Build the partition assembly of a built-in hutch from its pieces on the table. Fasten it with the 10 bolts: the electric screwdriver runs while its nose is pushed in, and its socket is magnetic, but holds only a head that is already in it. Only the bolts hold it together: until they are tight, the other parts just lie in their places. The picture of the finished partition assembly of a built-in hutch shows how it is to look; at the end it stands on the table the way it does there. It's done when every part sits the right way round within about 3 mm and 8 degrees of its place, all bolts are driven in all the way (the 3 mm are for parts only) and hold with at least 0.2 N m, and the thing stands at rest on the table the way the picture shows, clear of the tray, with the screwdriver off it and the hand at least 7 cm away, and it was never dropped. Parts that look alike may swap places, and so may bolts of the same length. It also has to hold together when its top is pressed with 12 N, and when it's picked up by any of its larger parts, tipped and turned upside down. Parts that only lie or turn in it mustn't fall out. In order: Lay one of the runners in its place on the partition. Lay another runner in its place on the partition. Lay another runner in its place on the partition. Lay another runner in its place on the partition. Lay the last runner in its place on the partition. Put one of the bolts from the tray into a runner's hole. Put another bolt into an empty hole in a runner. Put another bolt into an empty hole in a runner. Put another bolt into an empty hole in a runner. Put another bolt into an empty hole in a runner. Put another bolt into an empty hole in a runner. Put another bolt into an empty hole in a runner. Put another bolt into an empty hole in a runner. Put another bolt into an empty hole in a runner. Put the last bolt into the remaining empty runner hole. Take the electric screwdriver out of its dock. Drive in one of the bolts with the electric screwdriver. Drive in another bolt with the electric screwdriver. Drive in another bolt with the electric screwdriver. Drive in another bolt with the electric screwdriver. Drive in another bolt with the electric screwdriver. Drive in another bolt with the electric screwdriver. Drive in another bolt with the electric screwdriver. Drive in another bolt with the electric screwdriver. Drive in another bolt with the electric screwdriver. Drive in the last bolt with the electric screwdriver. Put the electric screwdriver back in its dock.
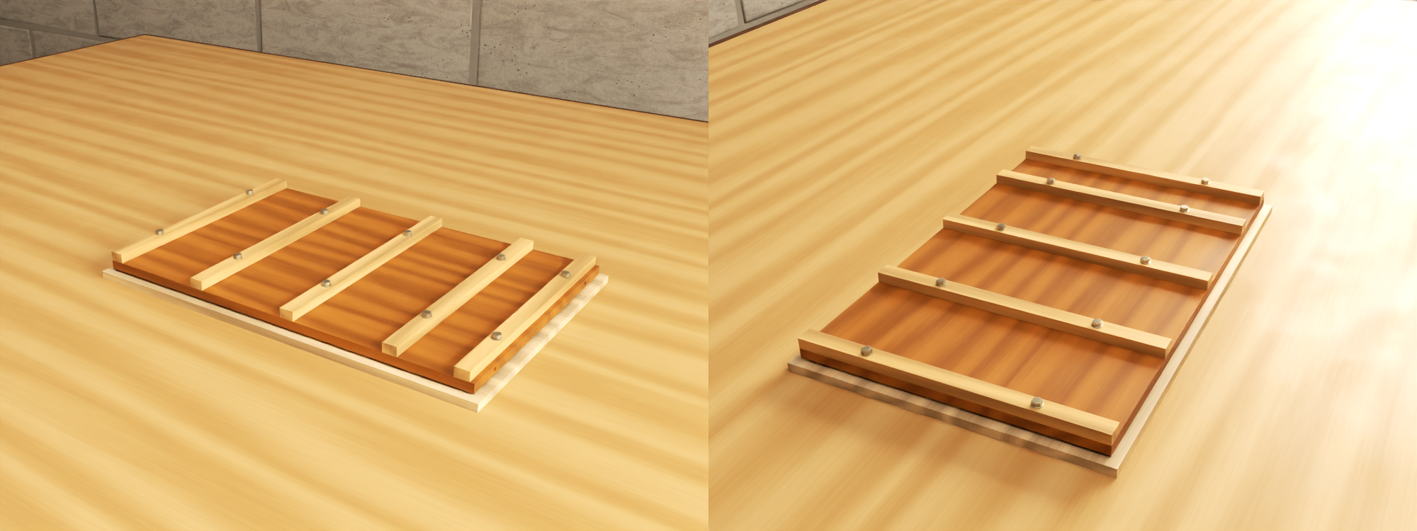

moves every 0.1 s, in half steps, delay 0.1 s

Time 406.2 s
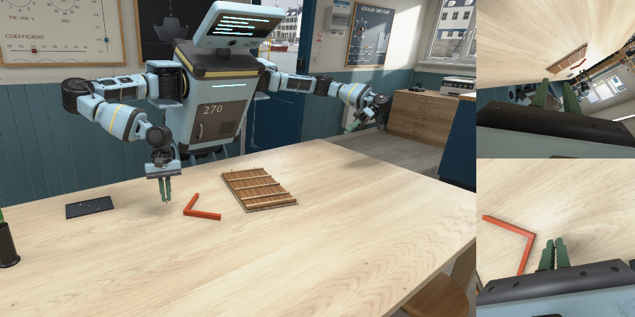C521 R442625467509597479407501464006e364545498 L623591572424557469487440421028e609549641

R590498519523500508500
R588498522521500507500e595494442
R585500528521500507500
R583494531521500507500
R582496537521500507500
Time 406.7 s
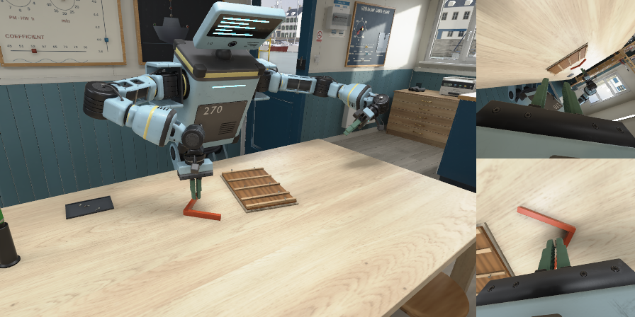C521 R466625474501600499407501464006e390545481 L624591572424557469487440421028e609550641

R577504542523500508500
R576502545523500508500e589506482
R573496551521500507500
R573494555521500507500
R573498562523500508500
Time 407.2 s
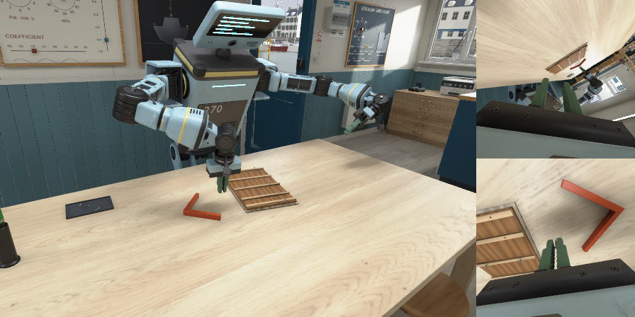C521 R487624486493598520407501464006e415546475 L624591572424557469487440421028e609549641

R573498567523500508500
R571498570521500507500
R568498575521500507500e582516512
R566496581521500507500
R561494585521500507500
